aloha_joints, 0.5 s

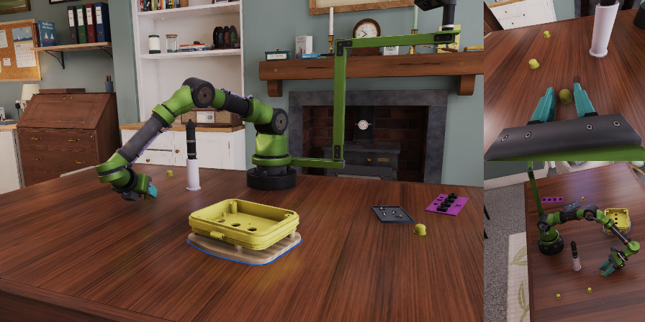R joints 23 66 -13 68 -64 116 -74, 282 -306 22, -85 -16 -51, -18 98 0, 36. Camera 1210 401 343, -90 -38 -20, -38 92 -2
[0.400, 1.147, -0.226, 1.180, -1.124, 2.030, -1.285, 0.39]

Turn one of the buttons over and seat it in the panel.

[0.399, 1.154, -0.230, 1.173, -1.129, 2.041, -1.297, 0.34]
